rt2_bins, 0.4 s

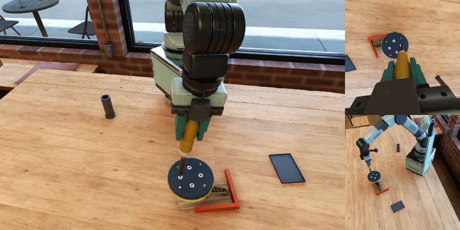R 295 416 316, 11 -8 -99, 86 -49 14, 35. Camera 496 680 667, -39 -63 -67, -83 55 -4

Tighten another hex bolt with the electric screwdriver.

0 148 132 133 141 148 128 255
